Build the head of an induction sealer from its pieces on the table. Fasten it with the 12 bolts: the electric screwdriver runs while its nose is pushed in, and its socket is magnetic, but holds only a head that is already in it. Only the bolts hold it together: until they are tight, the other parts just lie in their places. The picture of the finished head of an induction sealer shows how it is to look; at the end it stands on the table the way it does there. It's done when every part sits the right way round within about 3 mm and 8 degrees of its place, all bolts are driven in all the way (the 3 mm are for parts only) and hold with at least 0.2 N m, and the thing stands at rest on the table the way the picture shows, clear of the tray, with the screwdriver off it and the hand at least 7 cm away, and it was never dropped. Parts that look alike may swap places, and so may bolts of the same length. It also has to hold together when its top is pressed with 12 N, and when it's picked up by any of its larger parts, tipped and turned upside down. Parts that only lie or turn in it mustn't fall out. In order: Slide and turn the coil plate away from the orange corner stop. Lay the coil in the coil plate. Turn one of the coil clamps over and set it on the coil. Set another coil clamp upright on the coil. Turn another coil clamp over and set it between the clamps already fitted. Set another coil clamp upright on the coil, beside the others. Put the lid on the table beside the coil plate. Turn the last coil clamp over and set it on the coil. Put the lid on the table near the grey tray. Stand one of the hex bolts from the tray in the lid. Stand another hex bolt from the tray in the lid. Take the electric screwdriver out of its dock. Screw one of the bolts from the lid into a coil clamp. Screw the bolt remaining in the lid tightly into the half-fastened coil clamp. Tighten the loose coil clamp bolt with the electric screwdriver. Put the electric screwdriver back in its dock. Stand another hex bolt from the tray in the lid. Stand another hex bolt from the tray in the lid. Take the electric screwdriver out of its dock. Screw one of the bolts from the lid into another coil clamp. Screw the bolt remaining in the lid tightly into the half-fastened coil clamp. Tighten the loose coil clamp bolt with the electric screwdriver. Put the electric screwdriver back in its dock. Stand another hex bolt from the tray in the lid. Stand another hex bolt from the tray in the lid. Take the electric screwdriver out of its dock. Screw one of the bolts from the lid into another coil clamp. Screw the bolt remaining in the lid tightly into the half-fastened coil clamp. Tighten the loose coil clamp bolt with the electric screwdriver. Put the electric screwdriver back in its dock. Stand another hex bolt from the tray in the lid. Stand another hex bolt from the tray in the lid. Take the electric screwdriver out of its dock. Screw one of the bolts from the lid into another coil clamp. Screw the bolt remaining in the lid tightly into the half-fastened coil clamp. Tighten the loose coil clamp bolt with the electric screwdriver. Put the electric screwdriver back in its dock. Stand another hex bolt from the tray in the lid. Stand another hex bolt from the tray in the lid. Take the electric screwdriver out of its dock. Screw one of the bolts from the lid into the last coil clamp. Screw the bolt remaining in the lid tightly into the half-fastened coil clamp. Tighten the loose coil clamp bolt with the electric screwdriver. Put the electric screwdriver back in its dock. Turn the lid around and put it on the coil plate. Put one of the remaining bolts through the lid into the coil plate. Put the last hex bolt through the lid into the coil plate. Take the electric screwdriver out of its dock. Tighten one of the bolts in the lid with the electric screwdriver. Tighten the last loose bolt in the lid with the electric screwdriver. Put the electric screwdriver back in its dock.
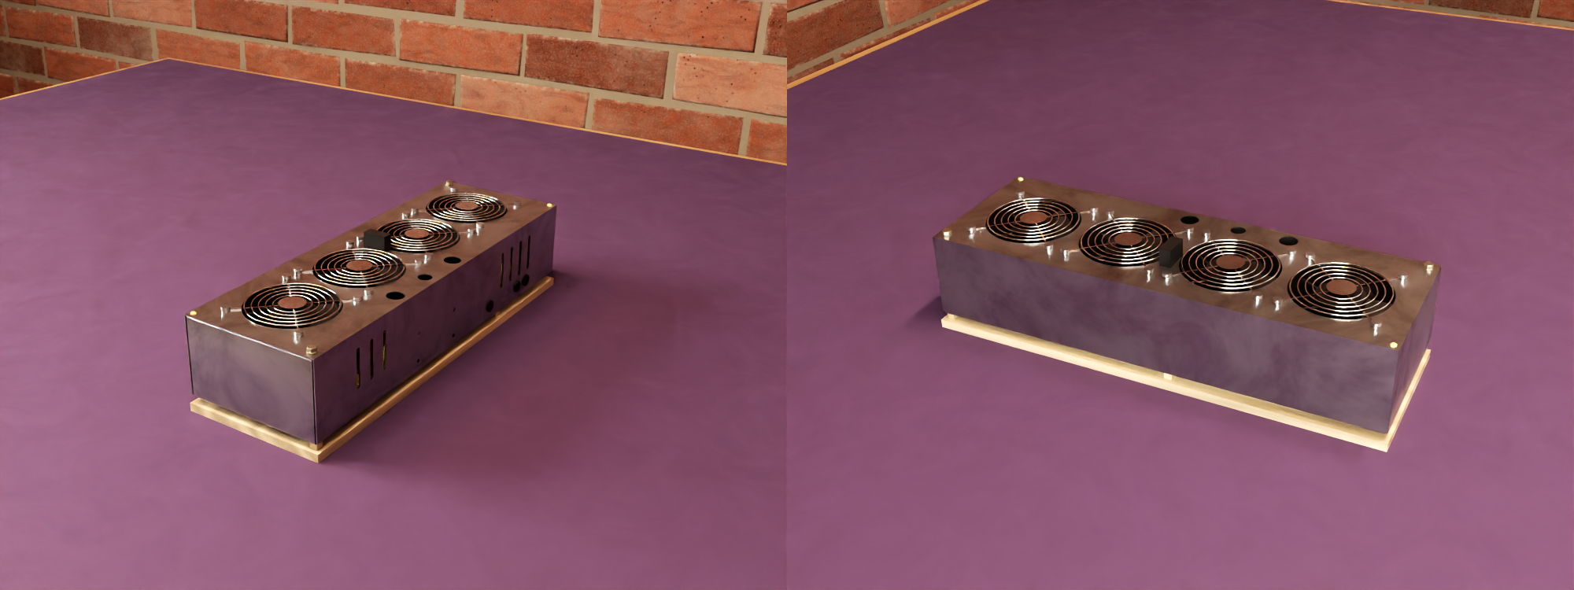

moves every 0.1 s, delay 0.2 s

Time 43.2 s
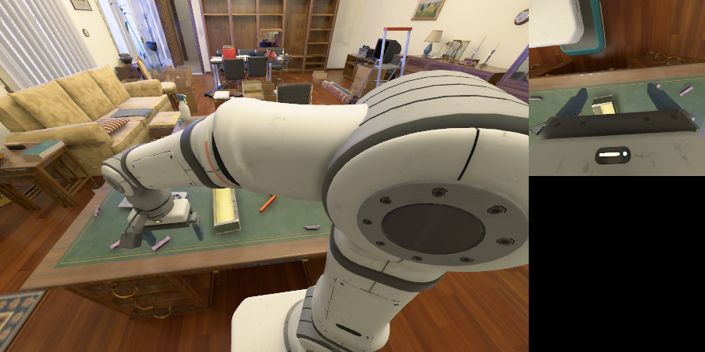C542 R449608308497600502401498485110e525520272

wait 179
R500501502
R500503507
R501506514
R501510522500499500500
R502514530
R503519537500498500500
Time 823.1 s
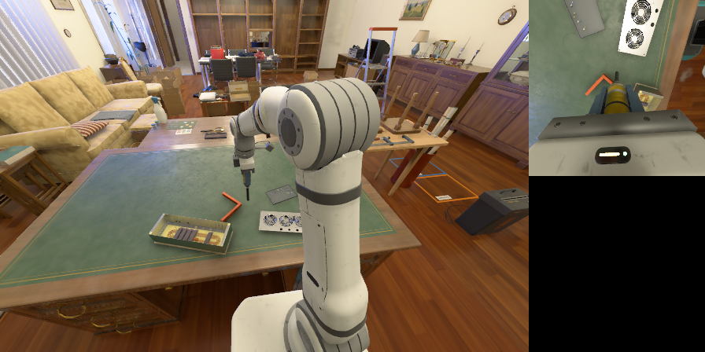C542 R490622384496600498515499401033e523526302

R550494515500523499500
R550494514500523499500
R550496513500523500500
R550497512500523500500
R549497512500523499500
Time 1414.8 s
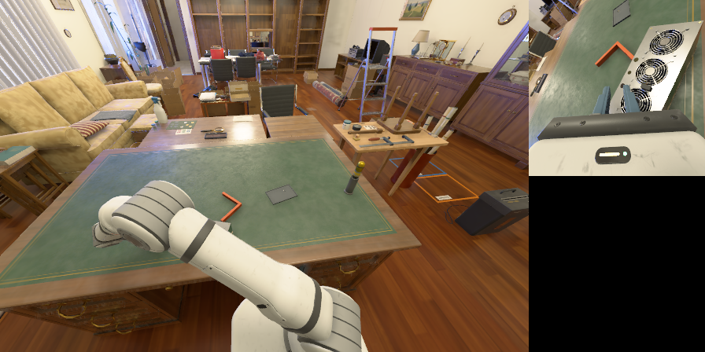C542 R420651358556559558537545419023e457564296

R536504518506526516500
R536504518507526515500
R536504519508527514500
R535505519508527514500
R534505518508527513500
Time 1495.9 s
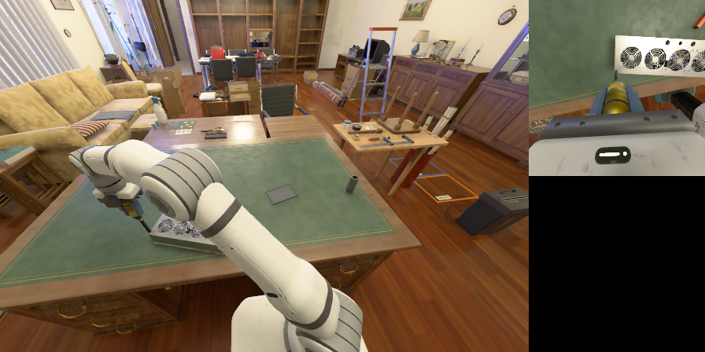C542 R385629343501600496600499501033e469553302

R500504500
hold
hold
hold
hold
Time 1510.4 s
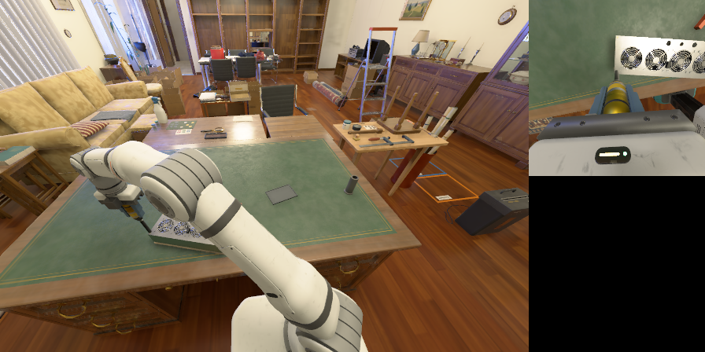C542 R385630343501600497600499501033e469553301

hold
R500504499
hold
R499504500
hold
R499504499
R499504498
hold
R499504498
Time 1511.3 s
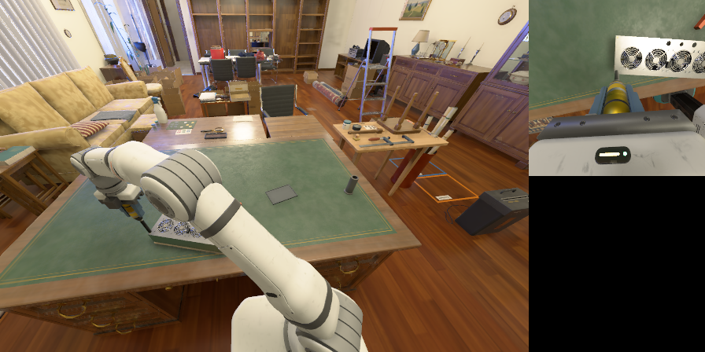C542 R385630343501600497600499501033e468553302

hold
R500504498
hold
hold
hold
R500504499
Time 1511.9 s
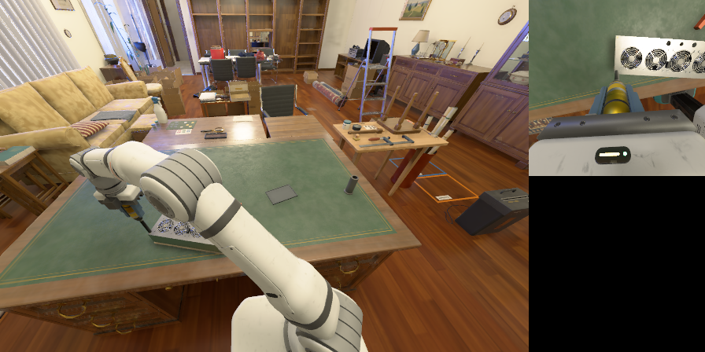C542 R385630343501600498600499501033e469553301

hold
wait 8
R500504499
R500504500
hold
R499504500
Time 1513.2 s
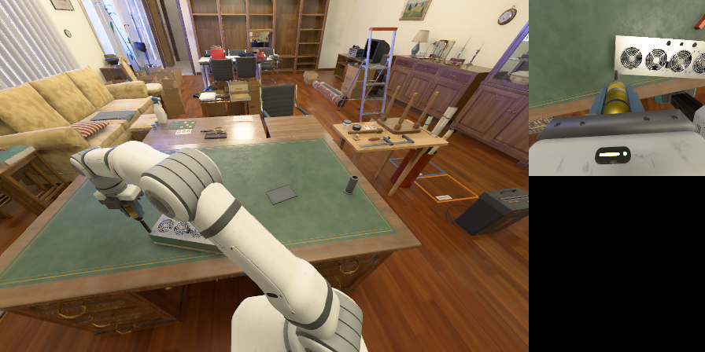C542 R385630343501600497600499501033e469553302

R499504499
hold
R499504498
hold
R499504498
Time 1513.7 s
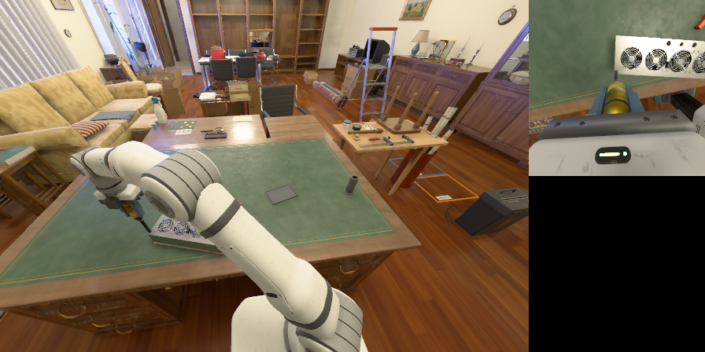C542 R385630343501600497600499501033e468553302

hold
R500504497
hold
R501503498
hold
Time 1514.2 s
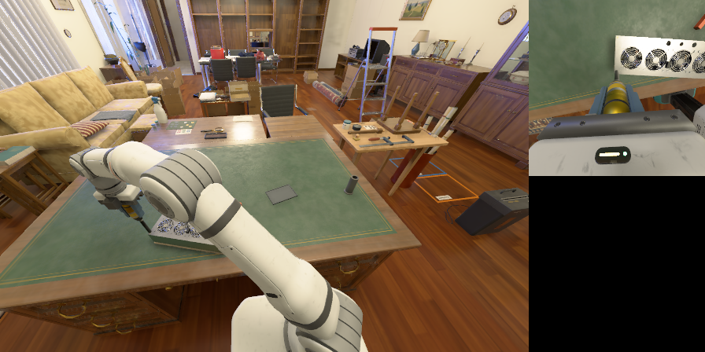C542 R385630343501600498600499501033e469552301

R501504499
R500505499
R500505500
R500504499
R499504499
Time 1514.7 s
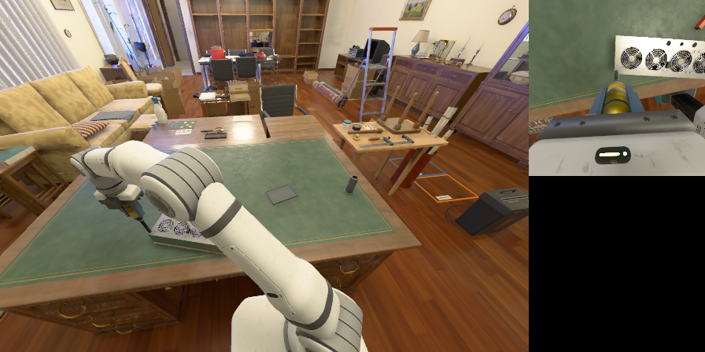C542 R385630343500600497600500501033e469552301

hold
hold
hold
hold
hold
hold
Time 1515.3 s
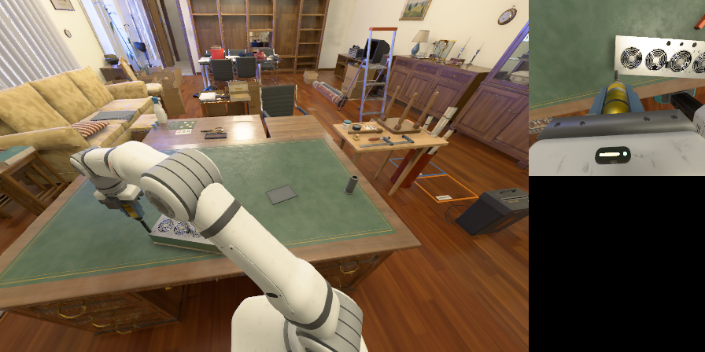C542 R385630343501600497600499501033e469553302

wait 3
R499504499
hold
R498504499
R499504498
hold
R500504497
hold
R500503498
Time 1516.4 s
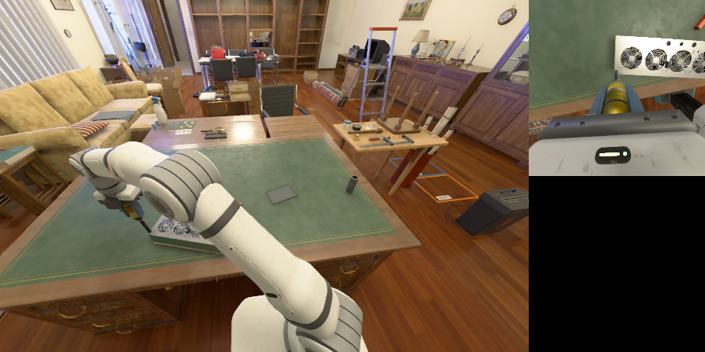C542 R385630343501600497600499501033e468553301

R501504498
hold
R501504499
hold
R500504500
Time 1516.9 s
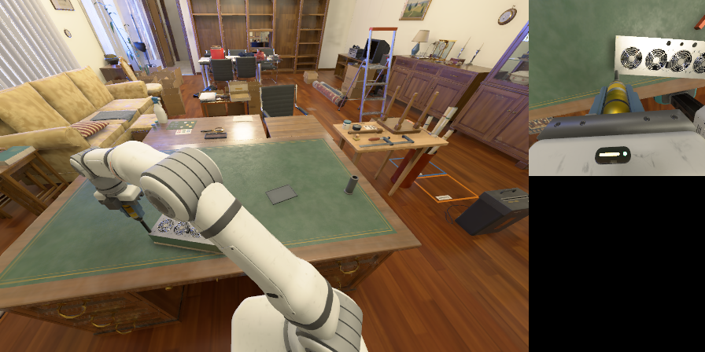C542 R385630343500600498600500501033e469552301

hold
R499505500
hold
R499504499
hold
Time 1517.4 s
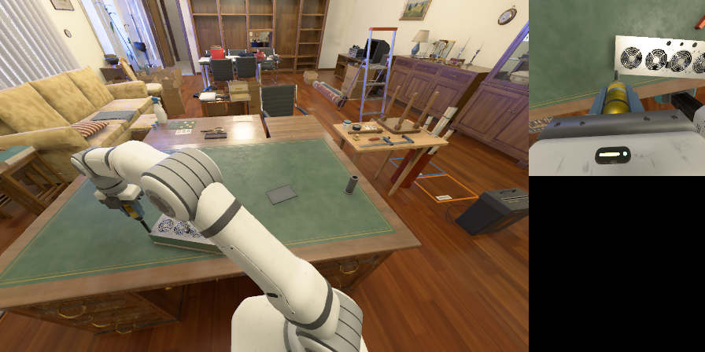C542 R385630343501600497600499501033e469553302

hold
R500504498
hold
hold
hold
hold
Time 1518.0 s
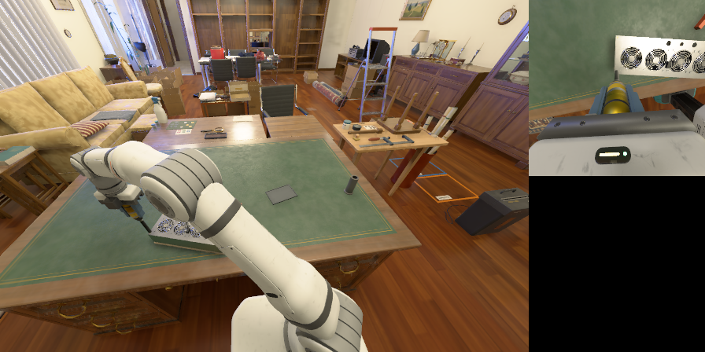C542 R385630343501600497600499501033e469553302

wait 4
R499504498
hold
hold
R500504498
R501504498
hold
R501504499
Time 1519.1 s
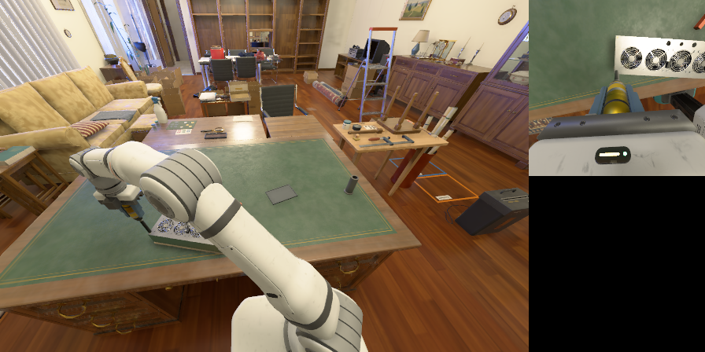C542 R385630343501600498600499501033e469553301

hold
R500504500
hold
R499505500
hold
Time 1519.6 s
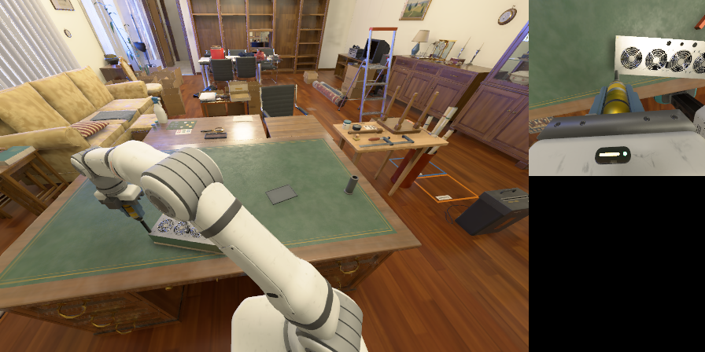C542 R385630343500600497600500501033e469552302

R499504499
R498504499
R498504498
hold
R499504498
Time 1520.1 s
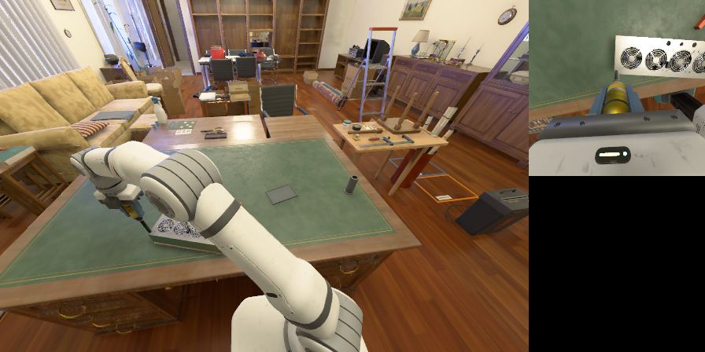C542 R385630343502600497600499501033e468553302

R500504498
hold
R500503499
hold
R500504499
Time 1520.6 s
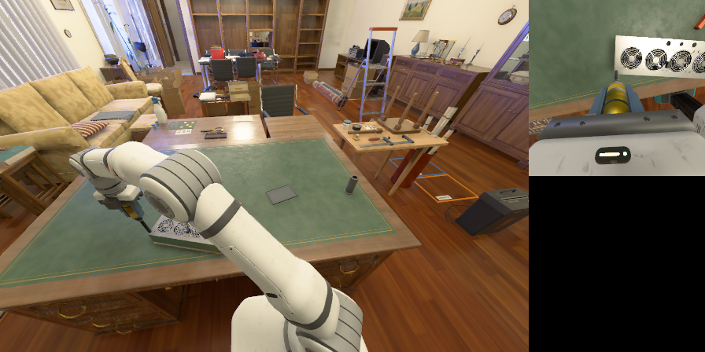C542 R385630343501600498600499501033e469553301

hold
hold
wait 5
R501504498
R501504499
hold
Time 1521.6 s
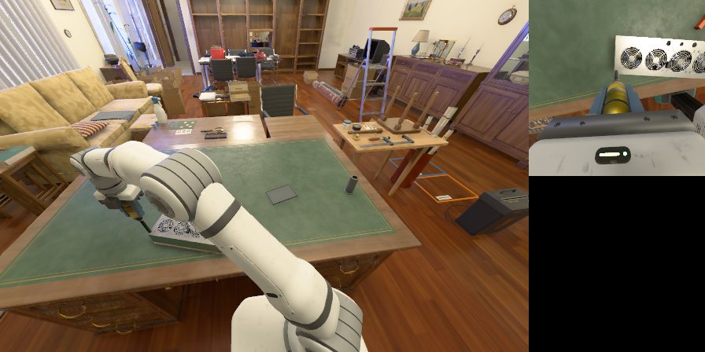C542 R385630343501600497600499501033e469553302

R500504500
hold
R499504500
hold
R498504499
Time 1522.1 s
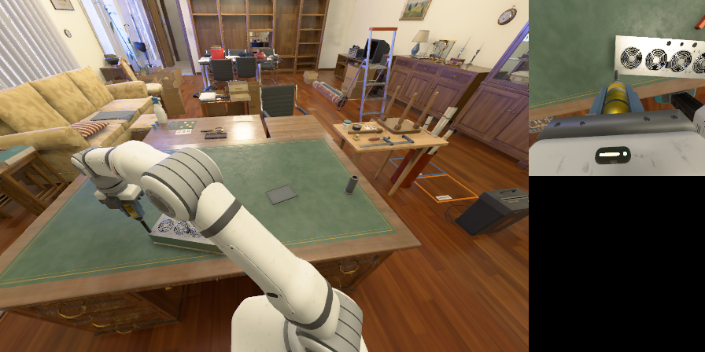C542 R385630343501600497600499501033e469553302

hold
R499504498
R499504498
R499504497
R500504497
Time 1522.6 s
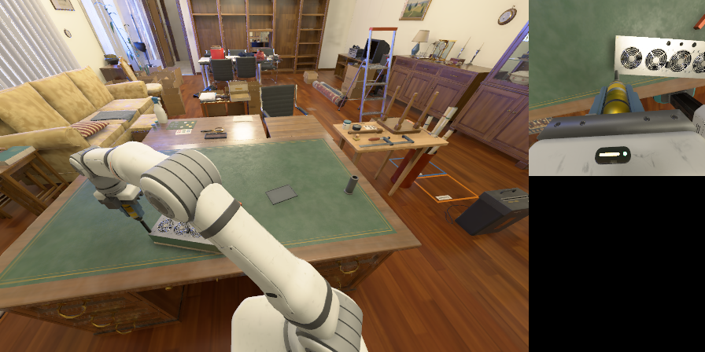C542 R385630343501600497600499501033e468553302

hold
R501504498
hold
R501504499
R500504499
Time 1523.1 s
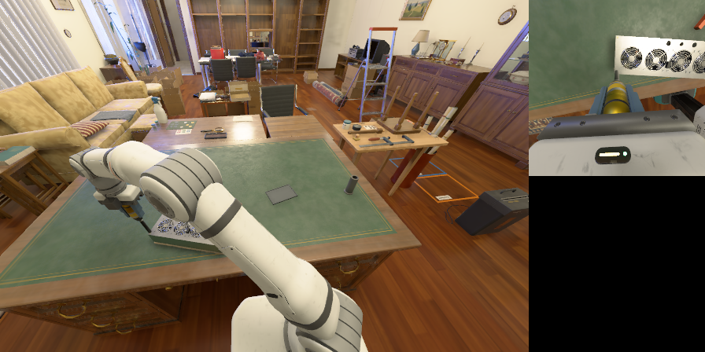C542 R385630343501600498600499501033e469552301

R499504499
hold
hold
hold
hold
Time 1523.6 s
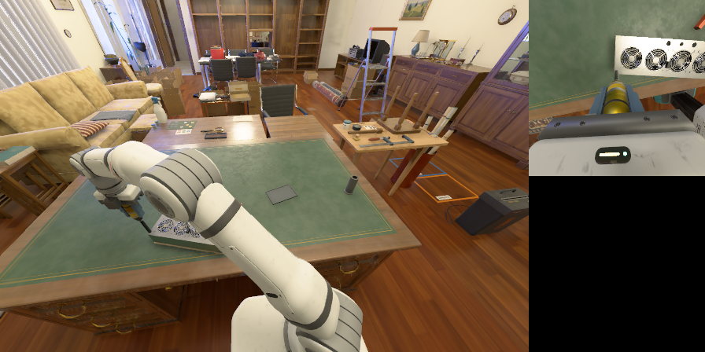C542 R385630343501600497600499501033e469553301

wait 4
R500504499
R500504500
hold
R499504500
R498504499
hold
R499504498
hold
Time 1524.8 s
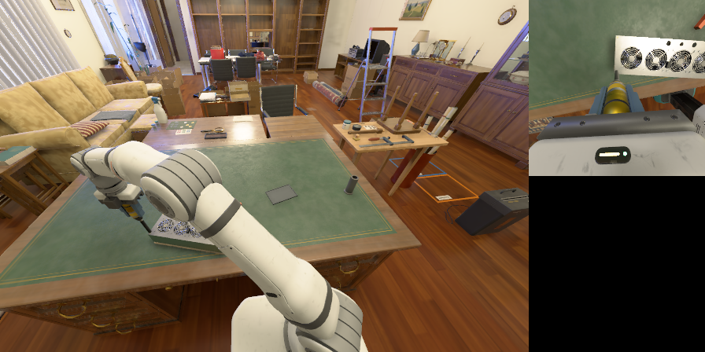C542 R385630343501600497600499501033e468553302

R499504497
R500504497
hold
R501504498
R501504499
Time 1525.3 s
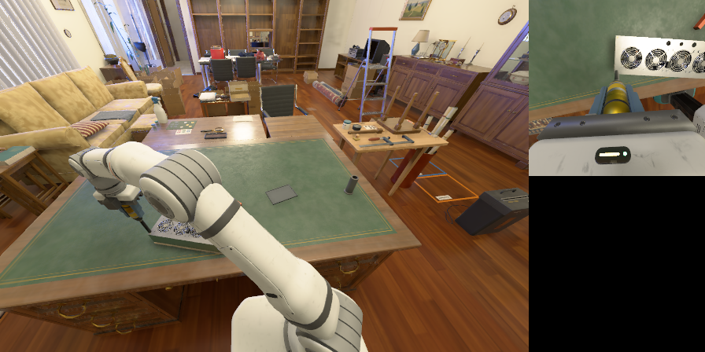C542 R385630343501600498600499501033e469552301

hold
R501504499
R500504500
hold
hold
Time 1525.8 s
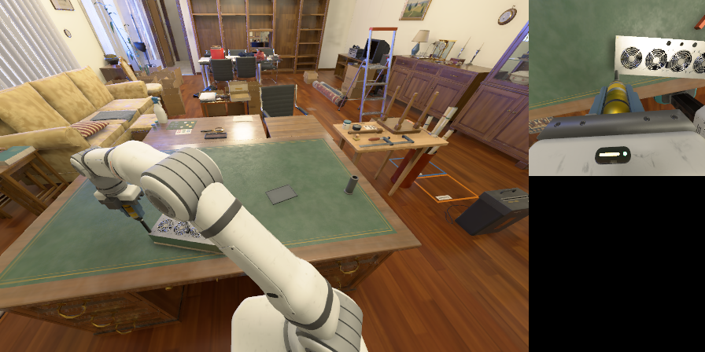C542 R385630343500600497600500501033e469552302

R499504499
hold
hold
R500504498
hold
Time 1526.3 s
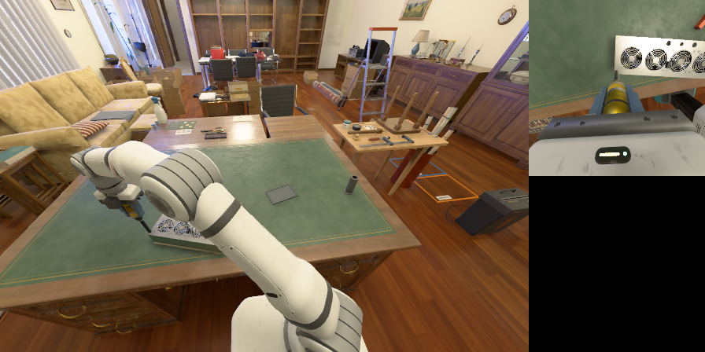C542 R385630343501600497600499501033e469553302

hold
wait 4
R499504499
hold
R498504499
R499504498
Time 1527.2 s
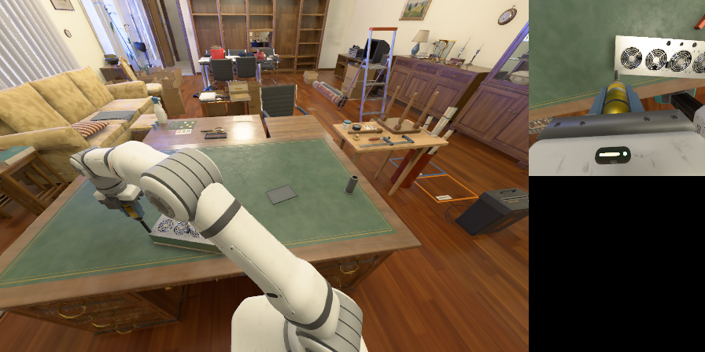C542 R385630343501600497600499501033e469553302

hold
R500504497
hold
R501504498
hold
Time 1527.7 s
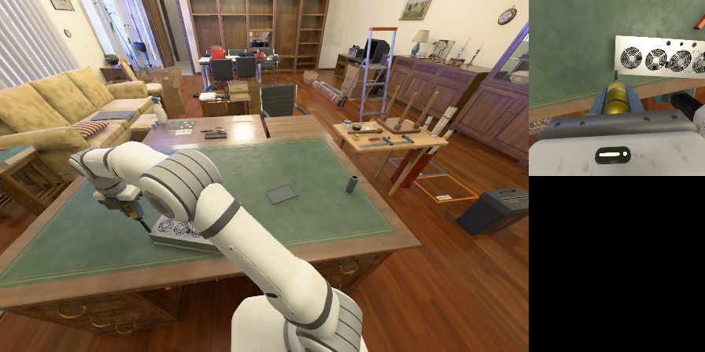C542 R385630343501600498600499501033e469553301

R501504499
hold
R500504500
hold
R499505500
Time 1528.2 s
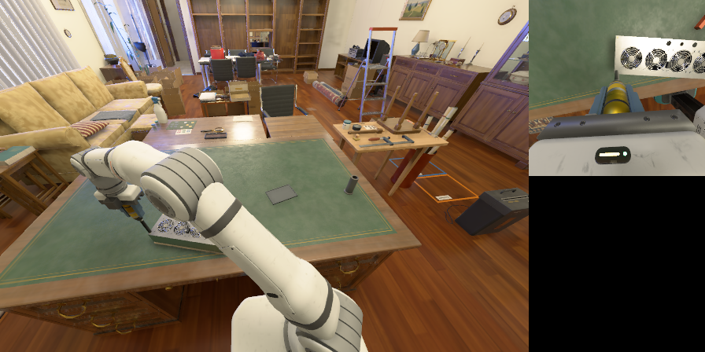C542 R385630343500600497600500501033e469552301

hold
R499504500
R499504499
R498504498
R499504498
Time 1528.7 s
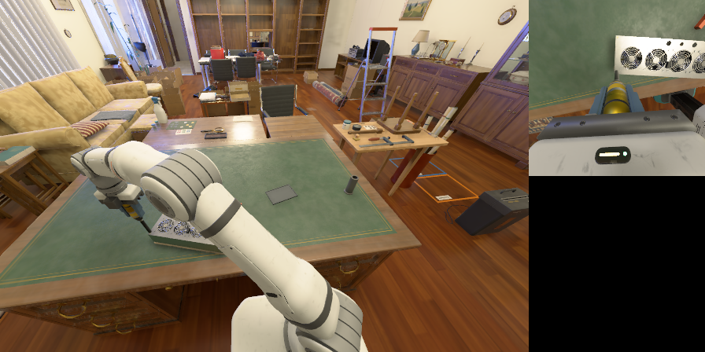C542 R385630343501600497600499501033e469553302

hold
R500504499
R500504499
hold
hold
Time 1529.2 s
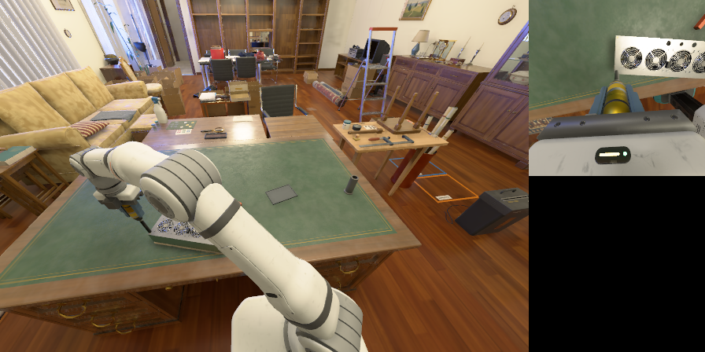C542 R385630343501600497600499501033e468553302

hold
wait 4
R500504498
R500504497
hold
R501504498
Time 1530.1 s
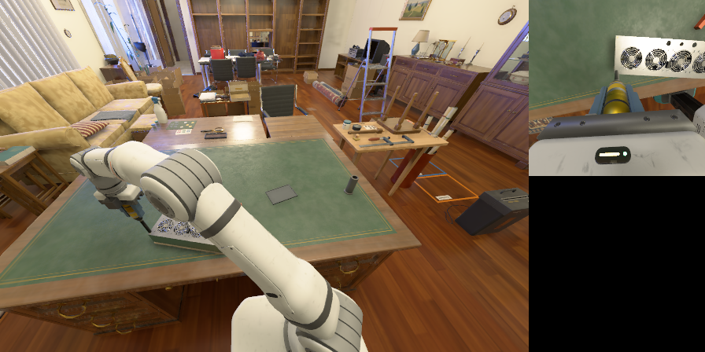C542 R385630343501600497600499501033e469553302

R501504499
R501504500
R500504500
hold
R499505500
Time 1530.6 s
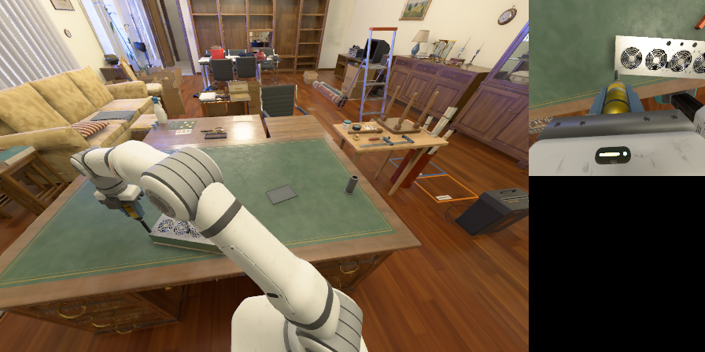C542 R385630343500600497600500501033e469552302

hold
R498504499
hold
hold
R499504498
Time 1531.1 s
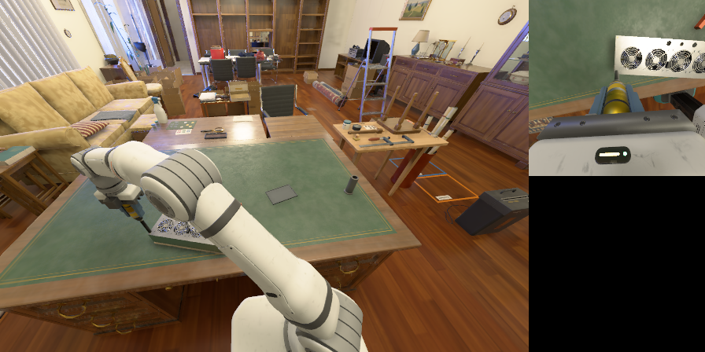C542 R385630343501600497600499501033e468553302

hold
R500504497
hold
hold
R500504499
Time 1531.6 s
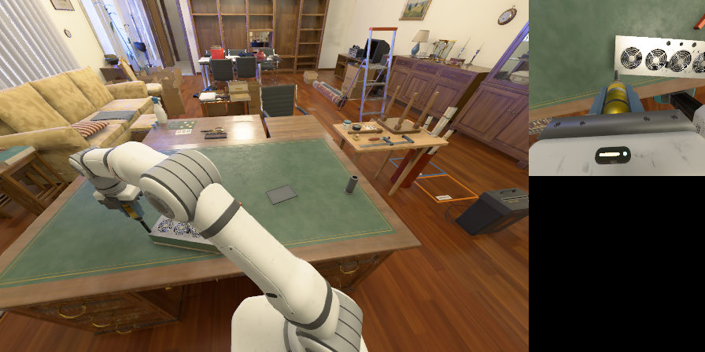C542 R385630343501600498600499501033e469553301

hold
hold
hold
hold
hold
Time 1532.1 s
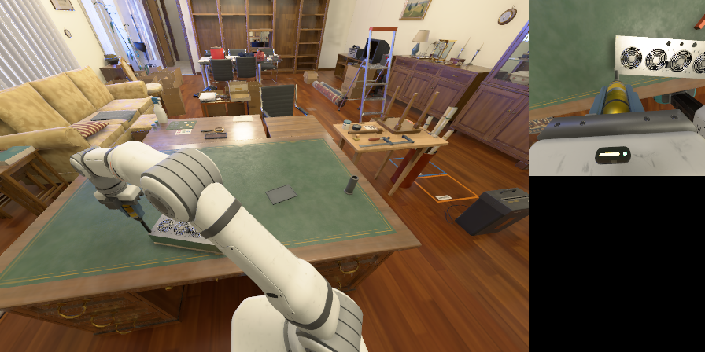C542 R385630343501600497600499501033e469553301

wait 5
R499503499
R499502499
R499501499
R499500499
hold
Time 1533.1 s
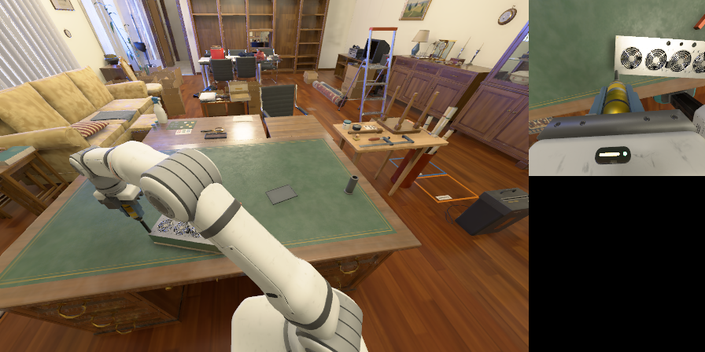C542 R385630343501600497600499501033e469553302

hold
R500502498
hold
hold
hold
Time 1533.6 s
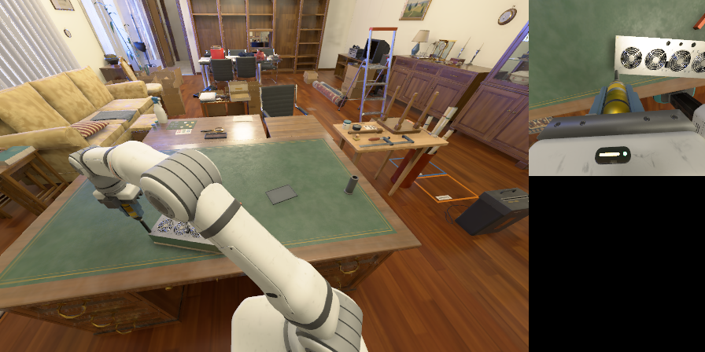C542 R385629343501600497600499501033e469553301

hold
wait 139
R500501499
R500500499
hold
hold
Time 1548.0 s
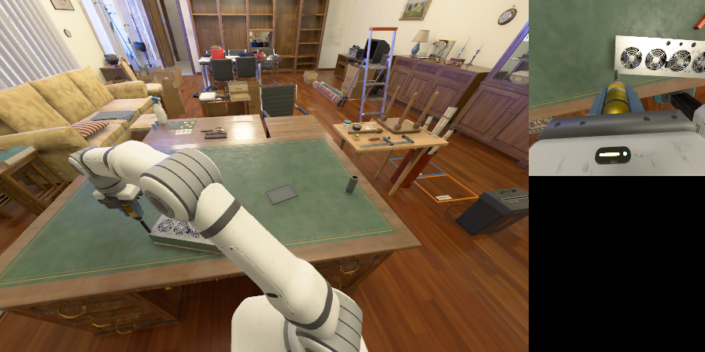C542 R385629343501600497600499501033e469553301

hold
hold
hold
hold
hold
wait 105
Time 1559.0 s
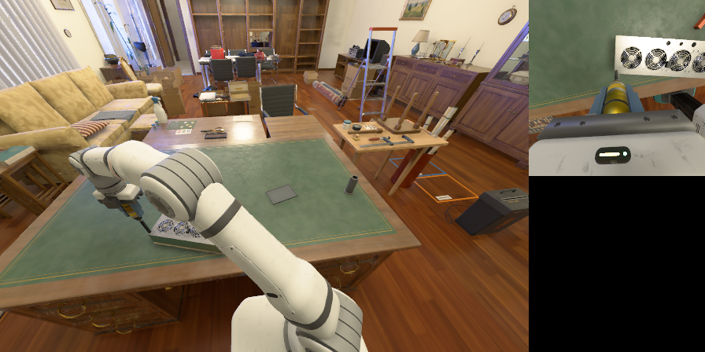C542 R385629343501600497600499501033e469553301

hold
hold
hold
hold
hold
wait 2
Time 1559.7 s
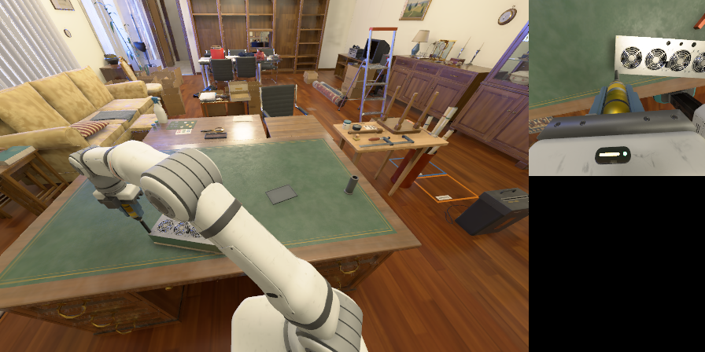C542 R385629343501600497600499501033e469553301

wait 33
R499500499
hold
hold
hold
hold
hold
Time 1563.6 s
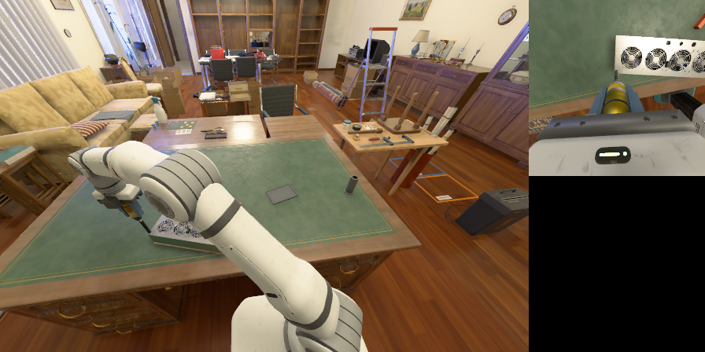C542 R385629343501600497600499501033e469553301

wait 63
R499499499
hold
hold
R500498500
R501497500
hold
hold
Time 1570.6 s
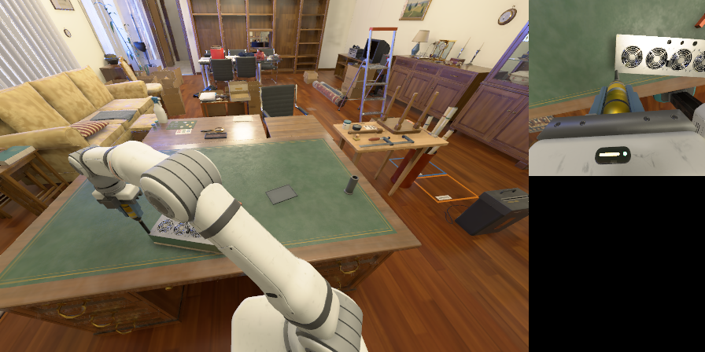C542 R385629343501600496600499502033e469553301

hold
hold
R500498500
hold
hold
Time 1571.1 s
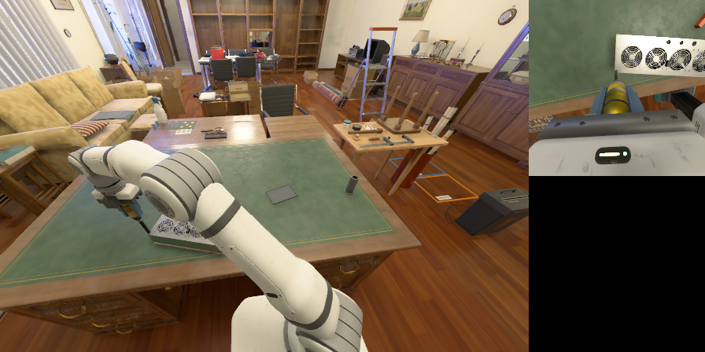C542 R385629343501600496600499502033e469553301

hold
hold
hold
hold
hold
